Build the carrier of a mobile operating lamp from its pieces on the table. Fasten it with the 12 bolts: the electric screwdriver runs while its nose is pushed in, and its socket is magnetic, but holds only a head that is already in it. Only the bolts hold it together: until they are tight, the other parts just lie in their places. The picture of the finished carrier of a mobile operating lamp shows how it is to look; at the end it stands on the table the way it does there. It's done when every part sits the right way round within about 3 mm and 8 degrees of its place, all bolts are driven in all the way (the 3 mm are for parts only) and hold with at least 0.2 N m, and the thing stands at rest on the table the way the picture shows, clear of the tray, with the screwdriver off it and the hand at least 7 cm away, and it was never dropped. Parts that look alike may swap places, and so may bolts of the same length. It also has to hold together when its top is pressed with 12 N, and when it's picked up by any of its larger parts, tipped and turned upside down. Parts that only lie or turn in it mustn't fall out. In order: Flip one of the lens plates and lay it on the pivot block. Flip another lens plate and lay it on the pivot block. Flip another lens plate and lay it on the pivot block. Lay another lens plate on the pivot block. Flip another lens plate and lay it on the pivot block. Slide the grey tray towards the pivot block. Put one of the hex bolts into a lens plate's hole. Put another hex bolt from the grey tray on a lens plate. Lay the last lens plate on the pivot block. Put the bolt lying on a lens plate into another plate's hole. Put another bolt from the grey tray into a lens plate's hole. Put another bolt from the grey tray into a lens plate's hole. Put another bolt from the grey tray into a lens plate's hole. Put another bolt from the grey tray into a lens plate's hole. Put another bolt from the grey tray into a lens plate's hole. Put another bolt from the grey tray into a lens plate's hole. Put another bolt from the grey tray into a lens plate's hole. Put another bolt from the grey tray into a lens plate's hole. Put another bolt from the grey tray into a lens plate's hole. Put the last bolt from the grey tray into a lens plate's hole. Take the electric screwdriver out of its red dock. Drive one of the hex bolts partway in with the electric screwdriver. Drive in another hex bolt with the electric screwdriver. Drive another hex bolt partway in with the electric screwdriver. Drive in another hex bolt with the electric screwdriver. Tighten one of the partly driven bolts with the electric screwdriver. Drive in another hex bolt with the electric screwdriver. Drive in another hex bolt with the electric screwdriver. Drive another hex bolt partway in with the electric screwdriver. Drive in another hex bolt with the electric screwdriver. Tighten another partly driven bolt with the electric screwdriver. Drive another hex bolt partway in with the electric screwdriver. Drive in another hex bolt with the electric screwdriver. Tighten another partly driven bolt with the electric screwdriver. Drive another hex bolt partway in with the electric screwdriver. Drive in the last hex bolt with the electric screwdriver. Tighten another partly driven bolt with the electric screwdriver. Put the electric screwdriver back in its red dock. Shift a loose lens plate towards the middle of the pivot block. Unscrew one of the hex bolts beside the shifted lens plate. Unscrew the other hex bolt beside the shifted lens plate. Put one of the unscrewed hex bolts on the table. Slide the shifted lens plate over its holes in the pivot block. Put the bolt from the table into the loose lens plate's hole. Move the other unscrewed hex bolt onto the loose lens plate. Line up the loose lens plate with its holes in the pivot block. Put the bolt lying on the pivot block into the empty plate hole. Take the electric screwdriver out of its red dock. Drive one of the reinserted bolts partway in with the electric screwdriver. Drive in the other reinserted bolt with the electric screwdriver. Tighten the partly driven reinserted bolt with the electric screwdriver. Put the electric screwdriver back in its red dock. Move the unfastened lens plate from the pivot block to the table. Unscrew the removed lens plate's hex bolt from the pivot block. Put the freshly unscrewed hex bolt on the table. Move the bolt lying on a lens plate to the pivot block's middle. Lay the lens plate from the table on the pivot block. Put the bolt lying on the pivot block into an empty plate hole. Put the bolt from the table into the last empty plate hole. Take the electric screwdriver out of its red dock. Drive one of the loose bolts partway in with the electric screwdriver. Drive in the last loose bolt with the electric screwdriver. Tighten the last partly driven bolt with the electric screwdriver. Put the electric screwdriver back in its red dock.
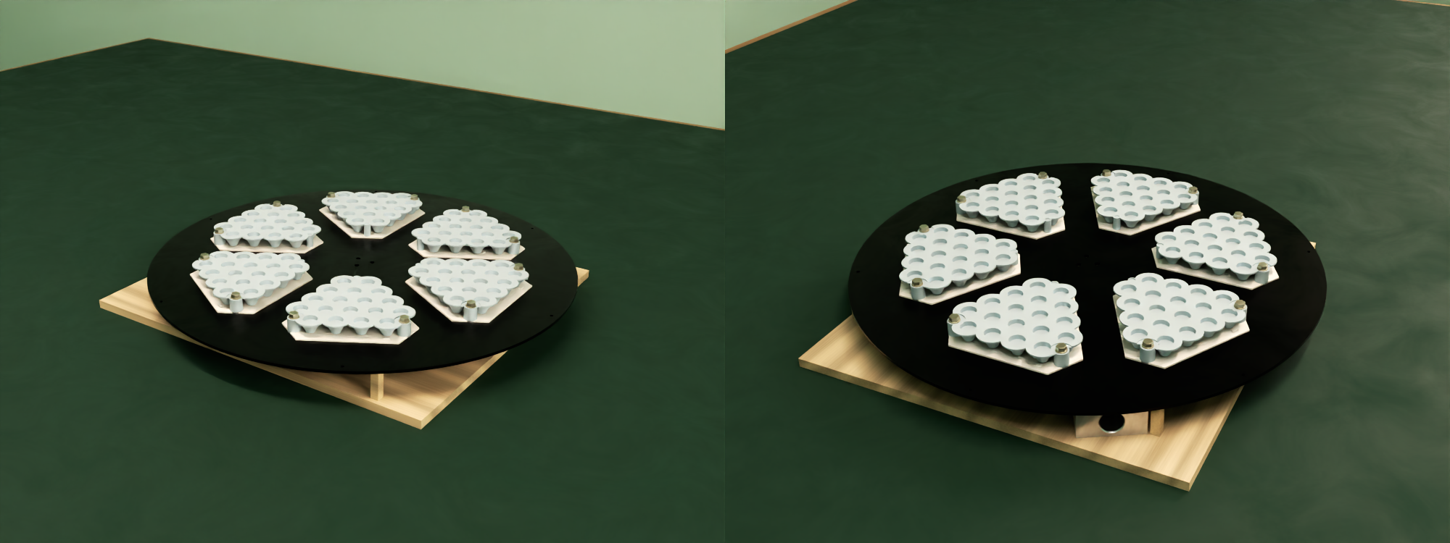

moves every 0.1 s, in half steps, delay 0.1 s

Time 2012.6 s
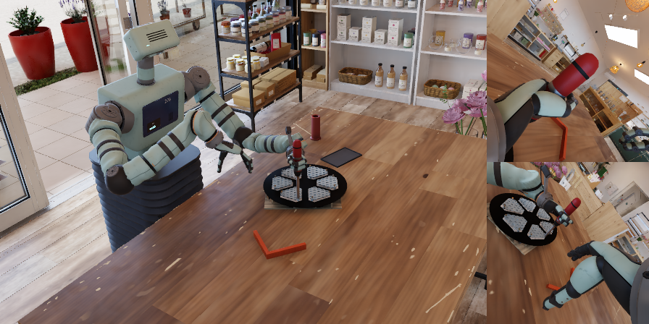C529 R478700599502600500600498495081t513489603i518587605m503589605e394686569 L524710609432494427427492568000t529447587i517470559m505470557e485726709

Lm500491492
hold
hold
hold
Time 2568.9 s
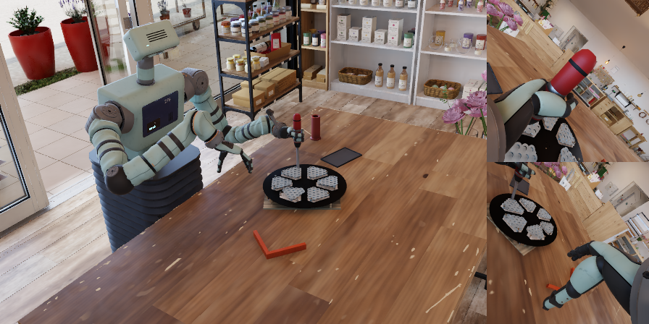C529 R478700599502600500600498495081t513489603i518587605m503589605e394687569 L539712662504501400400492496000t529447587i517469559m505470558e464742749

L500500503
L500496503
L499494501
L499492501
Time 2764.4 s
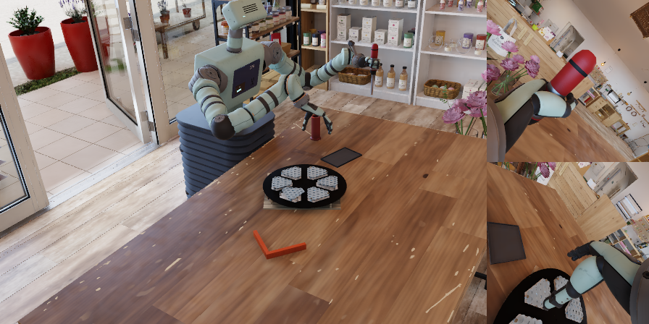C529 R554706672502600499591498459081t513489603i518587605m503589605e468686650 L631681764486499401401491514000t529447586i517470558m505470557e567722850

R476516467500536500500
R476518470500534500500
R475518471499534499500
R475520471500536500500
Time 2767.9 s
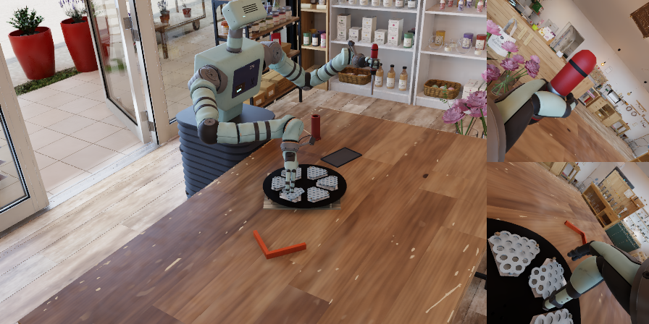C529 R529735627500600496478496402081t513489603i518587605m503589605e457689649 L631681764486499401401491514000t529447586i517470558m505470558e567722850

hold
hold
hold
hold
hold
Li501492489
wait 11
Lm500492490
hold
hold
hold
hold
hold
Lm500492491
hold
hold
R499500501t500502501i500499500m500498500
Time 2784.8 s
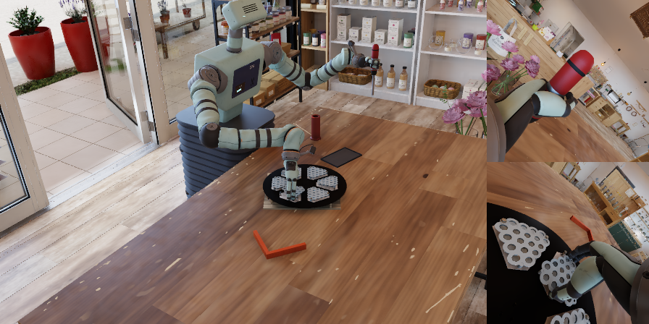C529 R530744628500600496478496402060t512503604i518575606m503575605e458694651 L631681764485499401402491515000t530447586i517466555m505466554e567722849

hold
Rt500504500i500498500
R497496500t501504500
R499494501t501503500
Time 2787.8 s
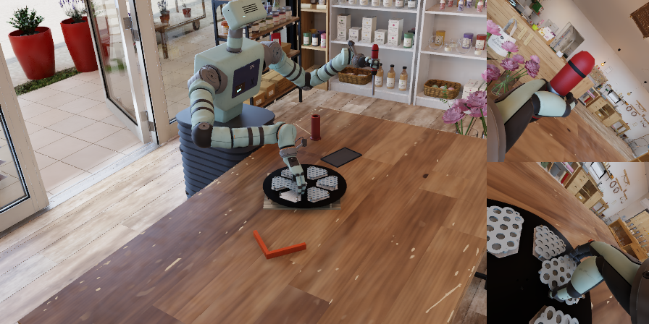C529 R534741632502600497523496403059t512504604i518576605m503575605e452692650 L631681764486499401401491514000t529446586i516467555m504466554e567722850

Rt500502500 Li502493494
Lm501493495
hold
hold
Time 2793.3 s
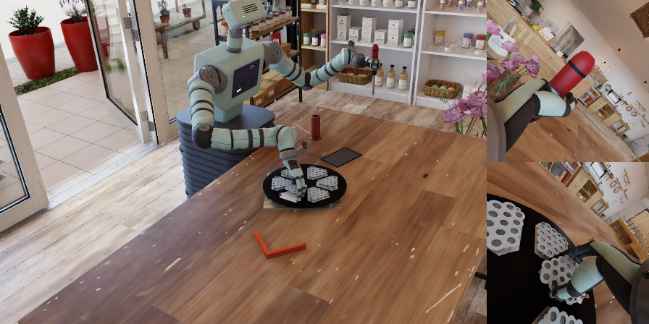C529 R534744631502600497523496403059t513504605i518576605m503575605e452694650 L631681764486499401401491514000t529446586i517467555m505466553e567722850

hold
hold
Li502493494
hold
Rt500501500i500499500
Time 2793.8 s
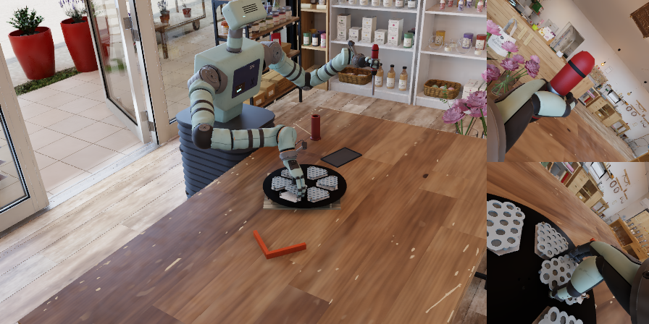C529 R534744631502600497523496403059t513504605i518576605m503575605e452694650 L631681764486499401401491514000t529446586i517467555m505466553e567722850

R499494501t500501500i500499500
Rt500499500i500501500m500501500
Rt500498500i500502500m500502500
Rt500497500i500503500m500503500
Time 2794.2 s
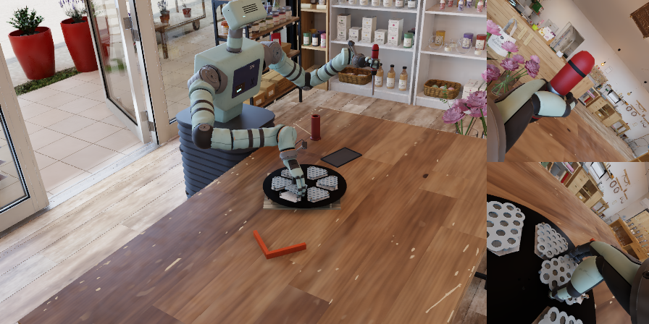C529 R534744631502600497523496403061t512503605i518577605m503576605e452694650 L631681764486499401401491514000t529446586i517467555m505466553e567722850

Rt500497500i500503500m500504500
Rt500492500i500508500m500508500
R497496500t500492500m500507500 Li500493494
hold
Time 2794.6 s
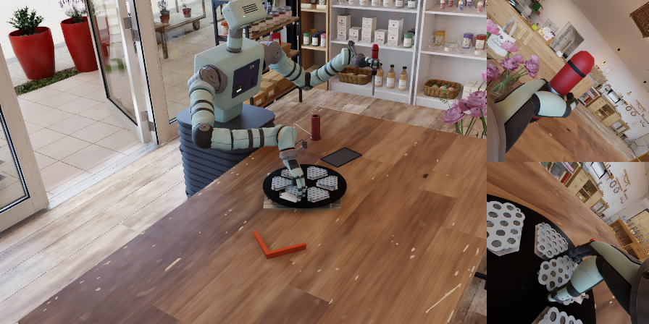C529 R534744631502600497523496403076t512495605i518585605m503583605e452694650 L631681764485499401402491515000t529446586i517467555m505466554e567722850

Rm500502500 L497496500
R499498501
hold
Lm500493495
hold
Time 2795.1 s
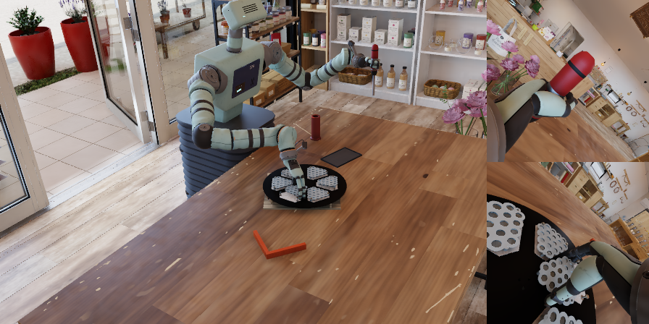C529 R534744631502600497523496403079t512493604i518586605m503585605e452694650 L631681764486499401401491514000t529446586i517467554m504466554e567722849

hold
Lm500493494
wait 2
Li502493495
hold
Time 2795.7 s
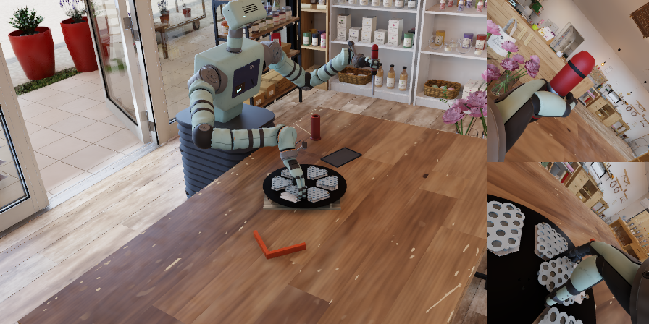C529 R534744631502600497523496403079t512493604i518586605m503585605e452694650 L631681764486499401401491514000t529446586i517467554m504466554e567722849

hold
hold
Lm501492495
hold
hold
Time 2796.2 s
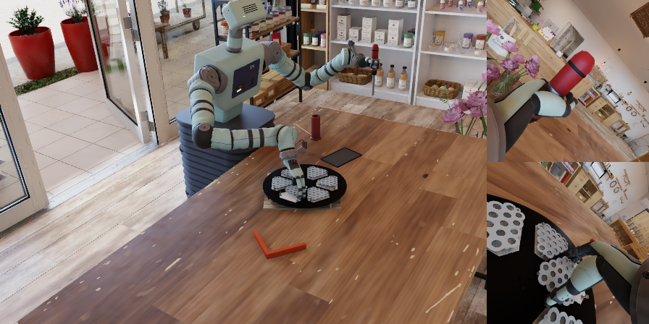C529 R534744631502600497523496403079t512493604i518586605m503585605e452694650 L631681764486499401401491514000t529446586i518467554m505467554e567722849

Li500492495
hold
hold
hold
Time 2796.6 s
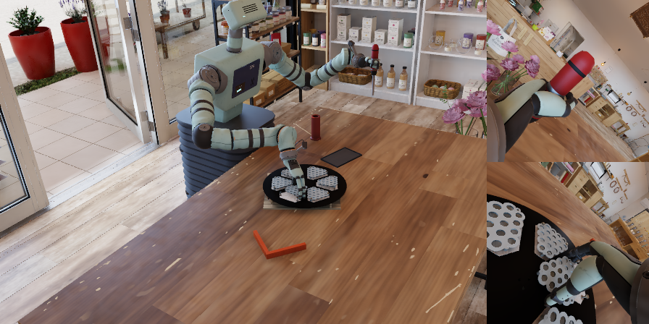C529 R534744631502600497523496403079t512493604i518586605m503585605e452694650 L631681764486499401401491514000t529446586i517467555m505466554e567722849

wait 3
Li501493494
hold
Lm500493494
hold
hold
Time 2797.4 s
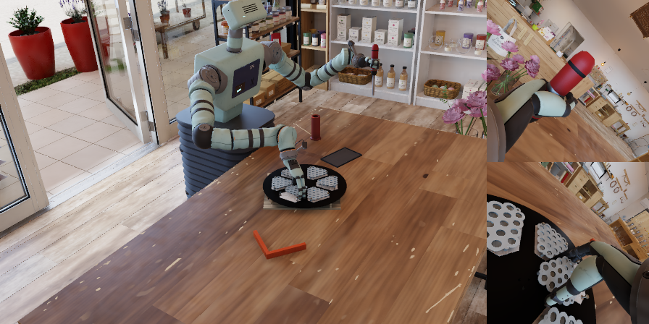C529 R534744631502600497523496403079t512493604i518586605m503585605e452694650 L631681764486499401401491514000t529446586i517467554m505466554e567722849

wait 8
Li501492495
hold
Lm500492495
hold
hold
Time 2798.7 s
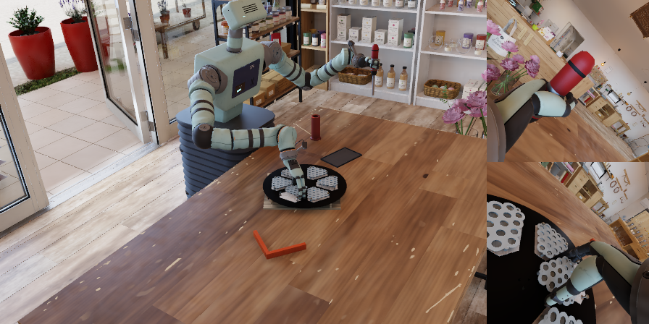C529 R534744631502600497523496403079t512493604i518586605m503585605e452694650 L631681764486499401401491514000t529446586i517467555m504466554e567722849

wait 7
Li502493495
hold
hold
hold
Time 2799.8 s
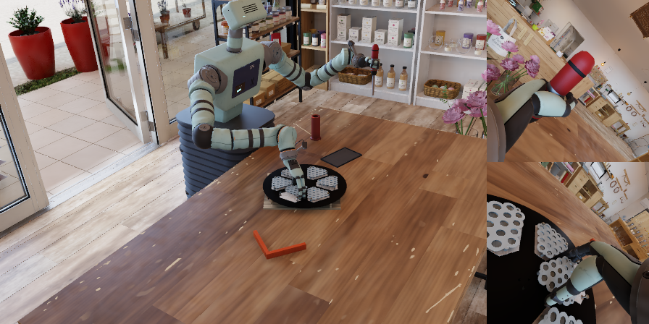C529 R534744631502600497523496403079t512493604i518586605m503585605e452694650 L631681764486499401401491514000t529446586i518467555m504466554e567722849

hold
hold
hold
Li500493494m500493494
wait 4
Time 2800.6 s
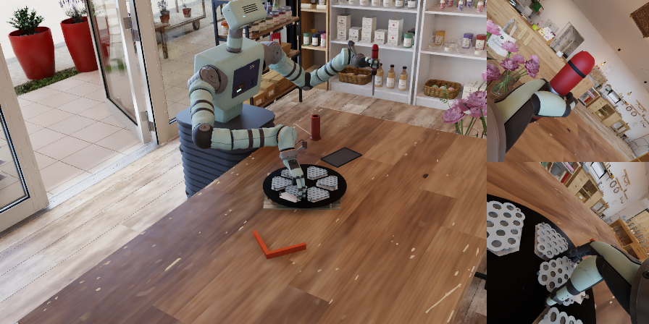C529 R534744631502600497523496403079t512493604i518586605m503585605e452694650 L631681764486499401401491514000t529446586i517467554m504467553e567722849

Li501492495
hold
hold
hold
hold
hold
Lm501492495
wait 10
Lm500493495
hold
hold
hold
hold
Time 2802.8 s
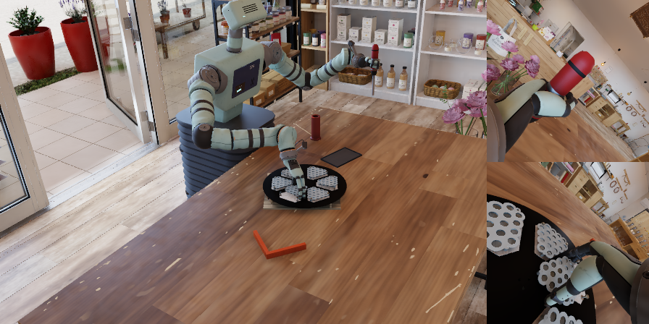C529 R534744631502600497523496403079t512493604i518586605m503585605e452694650 L631681764486499401401491514000t529446586i517467555m505466554e567722849

hold
hold
hold
hold
hold
hold
hold
Lm500493494
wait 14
R497494500
R497490500m500501500 Lm500492495
R499482501t500496499i500503499m500505500
R499474501
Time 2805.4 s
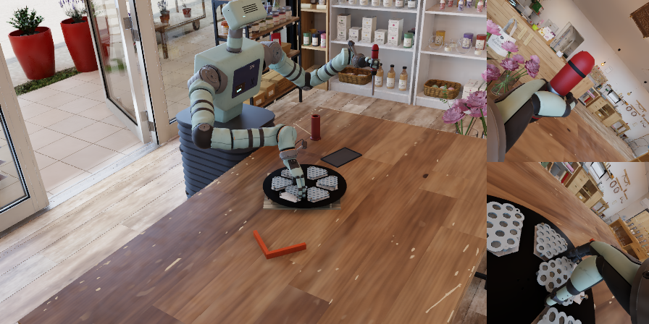C529 R534743631502600497523496403080t512493604i518586605m503586605e452693650 L631681764486499401401491514000t529446586i517467555m504466554e567722849

R500460500
R499446501
R499444501
R499454501 Li501493494
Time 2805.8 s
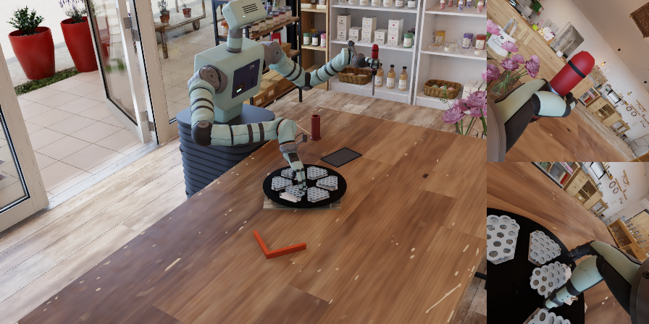C529 R534734631502600496523496403081t512490603i518589604m503590605e452688648 L631681764486499401401491514000t529446586i517467555m504466554e567722849

R499470501
R499486501
hold
hold
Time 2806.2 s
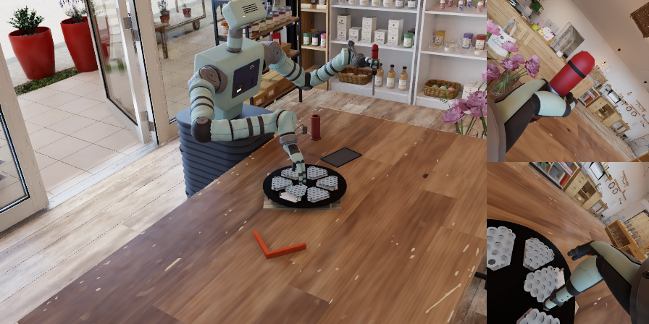C529 R534729631502600497523496403081t512490603i518589604m503590605e452687648 L631681764486499401401491514000t529446586i517467554m504466554e567722849

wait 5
Lm501493494
hold
hold
Li501492495
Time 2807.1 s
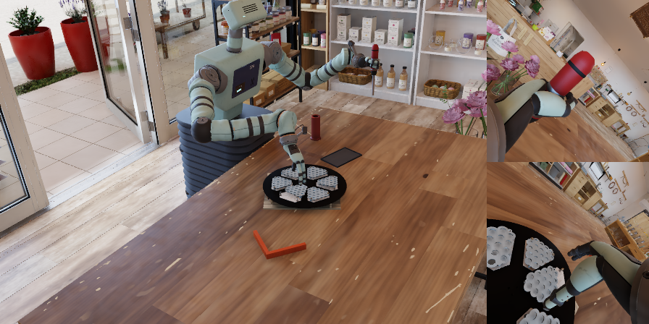C529 R534729631502600497523496403081t512490603i518589604m503590605e452687648 L631681764486499401401491514000t529446586i517467554m505467553e567722849

hold
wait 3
Lm500492495
hold
hold
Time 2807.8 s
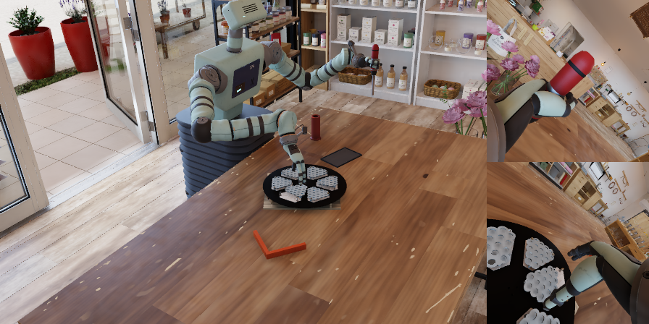C529 R534729631502600497523496403081t512490603i518589604m503590605e452687648 L631681764486499401401491514000t529446586i517467555m505466554e567722849

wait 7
Lm500493495
hold
hold
hold
Li500493495
hold
hold
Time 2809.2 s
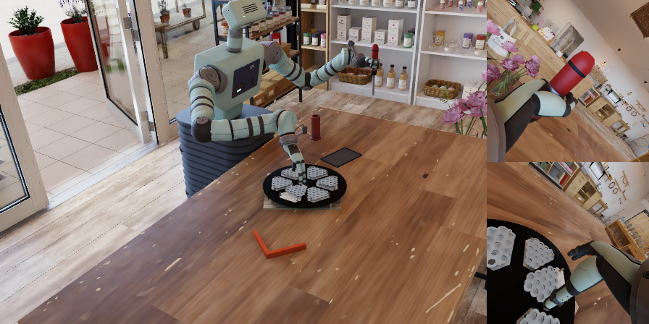C529 R534729631502600497523496403081t512490603i518589604m503590605e452687648 L631681764486499401401491514000t529446586i517467555m504466554e567722849

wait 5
Li502493494
hold
hold
hold
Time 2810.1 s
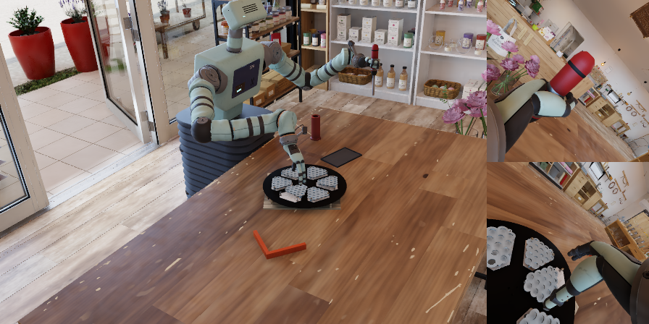C529 R534729631502600497523496403081t512490603i518589604m503590605e452687648 L631681764486499401401491514000t529446586i517467554m504466554e567722849

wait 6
Li500492495
hold
hold
hold
hold
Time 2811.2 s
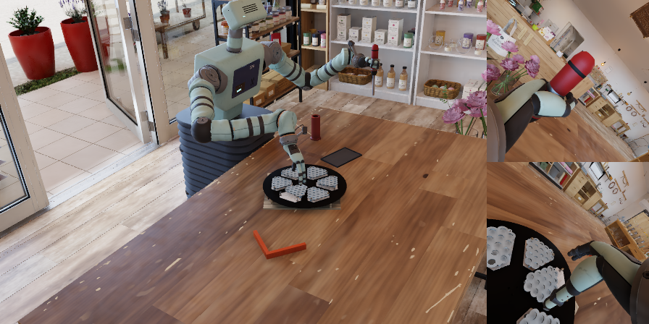C529 R534729631502600497523496403081t512490603i518589604m503590605e452687648 L631681764486499401401491514000t529446586i516467555m504466554e567722849

hold
Lm500493494
Li502493495
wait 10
Li500492495
hold
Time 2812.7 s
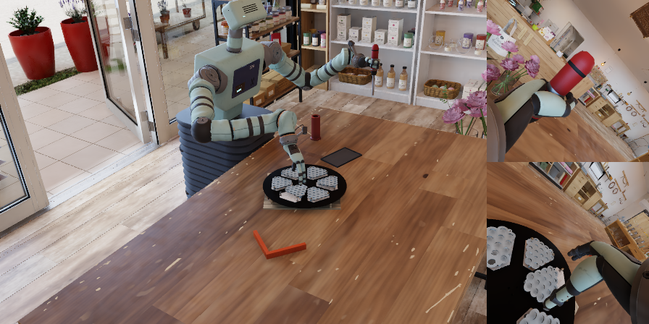C529 R534729631502600497523496403081t512490603i518589604m503590605e452687648 L631681764486499401401491514000t529446586i517467555m504467553e567722849

hold
hold
Lm501493495
hold
hold
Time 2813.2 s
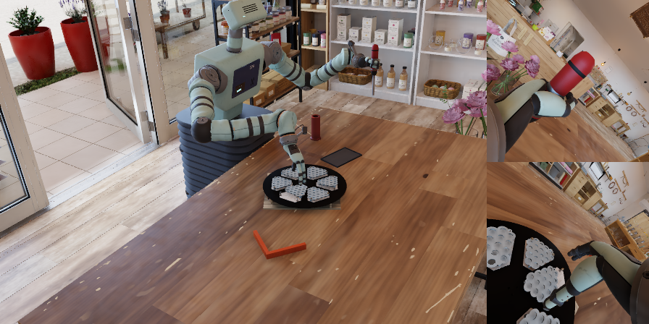C529 R534729631502600497523496403081t512490603i518589604m503590605e452687648 L631681764486499401401491514000t529446586i517467555m505466554e567722849

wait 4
Li502493494
hold
hold
hold
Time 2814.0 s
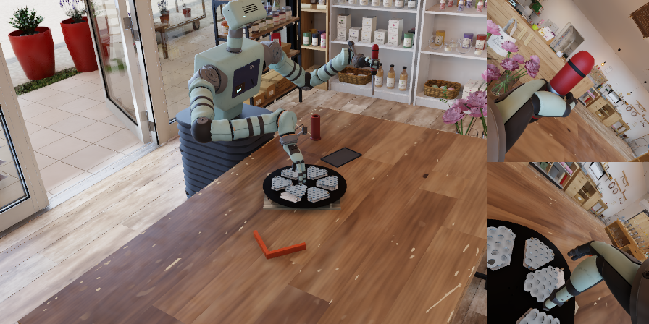C529 R534729631502600497523496403081t512490603i518589604m503590605e452687648 L631681764486499401401491514000t529446586i518467554m505467554e567722849

L493496499
L487496496501504499500
L479498490501508499500
L468500484503512500500
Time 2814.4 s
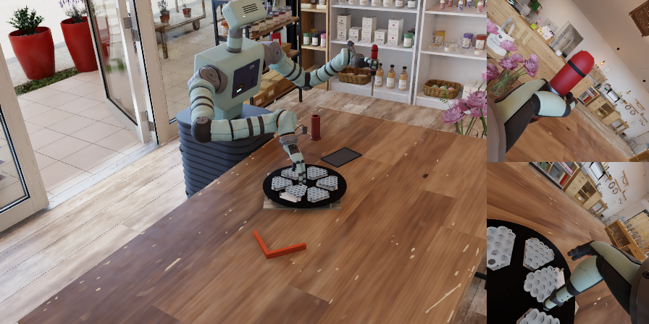C529 R534729631502600497523496403081t512490603i518589604m503590605e452687648 L629681762483499402402491517000t529446586i518467554m505467554e567722850

L456500478503516500500m500492495
L448500475501518499500i500492495
L444500474501518499500
L439498472503520500500e501502493
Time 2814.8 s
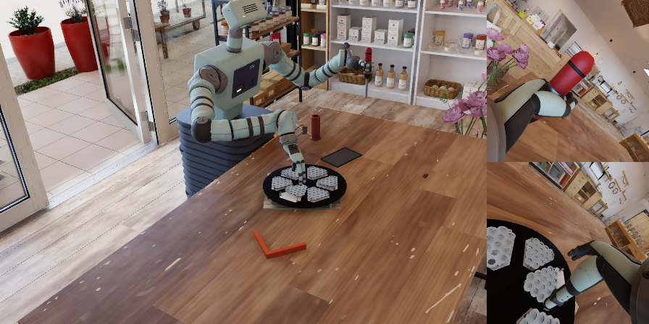C529 R534729631502600497523496403081t512490603i518589604m503590605e452687648 L618682757471500404405491529000t529446586i517467555m505466554e566722850

L439500472504520499500
L442502473503520500500m500493495
L442504473503522500500
L439500472503522497500
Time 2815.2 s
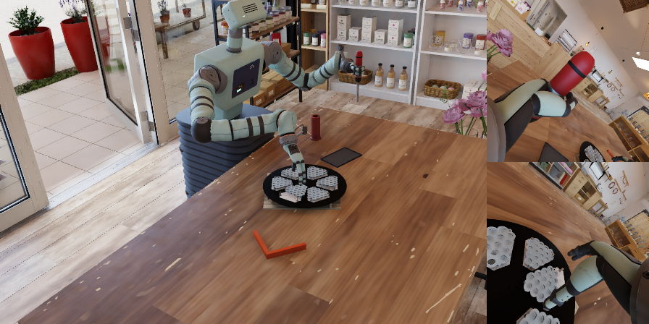C529 R534729631502600497523496403081t512490603i518589604m503590605e452687648 L605683750456502410410490543000t529446586i517467555m505466554e566722849

L439498472501520499500i501493494
L439500472503520500500e506504483
L444500474503520500500
L452500477501516499500
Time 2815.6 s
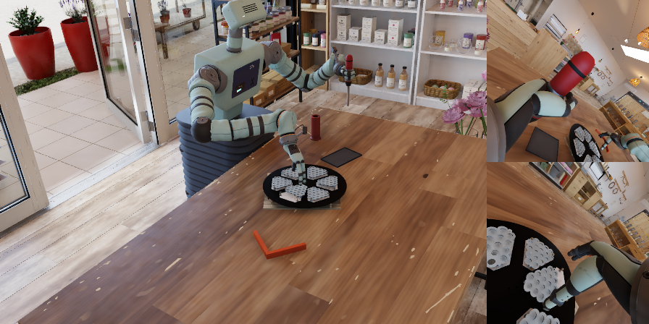C529 R534729631502600497523496403081t512490603i518589604m503590605e452687648 L592684744444503418418489556000t529446586i517467554m504466554e567723846

L466500483503512497500
L479498490501508499500m500493494
L487498496501506499500i502493495
hold
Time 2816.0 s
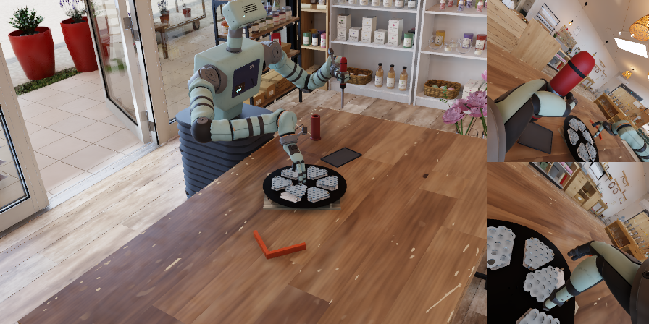C529 R534729631502600497523496403081t512490603i518589604m503590605e452687648 L587685741438504422422490561000t529446586i517467554m504466553e568723845

hold
hold
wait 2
B498499500
Li500493495 B489493500
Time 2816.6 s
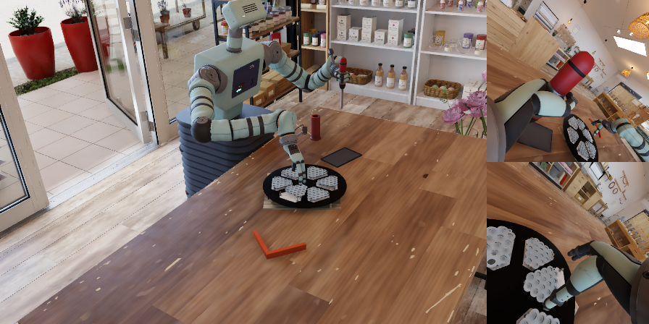C529 R534729631502600497523496403081t512490603i518589604m503590605e451687648 L587685741438504422422489562000t529446586i518467555m504467553e568723845

B476485500
B465478500
B459474500
Lm501492495 B459474500
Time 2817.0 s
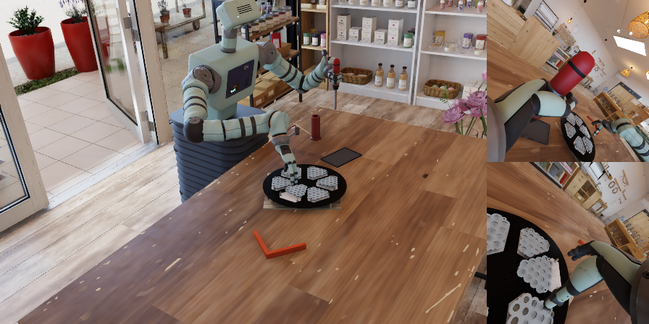C529 R520729633502600496523496403081t512490603i518589604m503590605e434686650 L573685742438504422422490562000t529446586i517467555m504466553e551723847

B466479500
B478486501
B491494500
R510500502
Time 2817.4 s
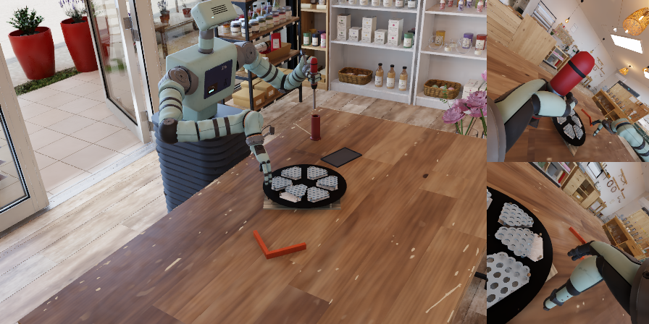C529 R504728634502600497523496403081t512490603i518589604m503590605e423687651 L556684743438505422422490561000t529446586i517467555m505466554e539723847

hold
hold
hold
Lm500493495
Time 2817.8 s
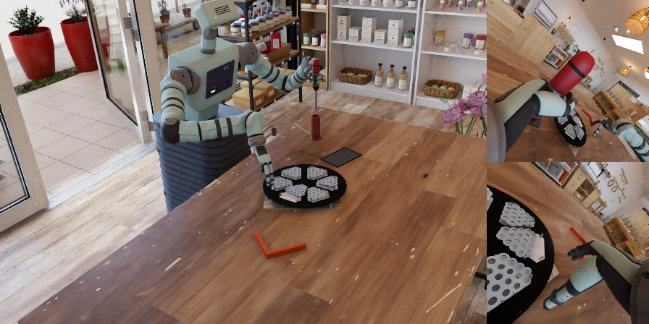C529 R506729634502600497523496403081t512490603i518589604m503590605e423687651 L558685743438504422422489562000t529446586i517467555m505466554e540723848

hold
hold
hold
hold
